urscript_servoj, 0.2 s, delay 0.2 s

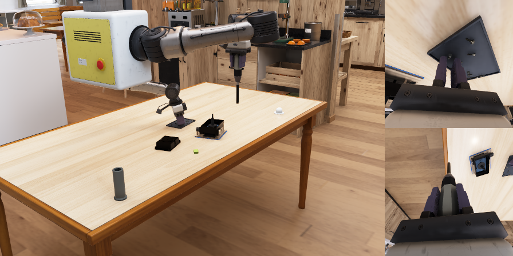R joints 113 67 -110 120 99 -87 46, 429 -329 394, 0 0 -100, -10 99 0, 31. L joints 47 23 -77 81 49 -66 15, 522 80 28, 16 -15 -98, 69 73 0, 13. Torso joints 423. Base. Camera -1042 -1236 733, 74 58 -34, 61 -79 -3
servoj([1.9774, 1.1650, -1.9175, 2.1030, 1.7240, -1.5177, 0.8052]) # right
rq_move(172) # right
servoj([0.8165, 0.4101, -1.3492, 1.4143, 0.8509, -1.1574, 0.2575]) # left
rq_move(220) # left
set_torso([0.423])
set_base([0.000, 0.000, 0.0000])

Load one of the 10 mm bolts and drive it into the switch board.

servoj([1.9782, 1.1647, -1.9164, 2.1008, 1.7271, -1.5190, 0.8030]) # right
rq_move(255) # right
servoj([0.8037, 0.4058, -1.3487, 1.3983, 0.8403, -1.1293, 0.2524]) # left
set_base([0.000, 0.000, 0.0002])
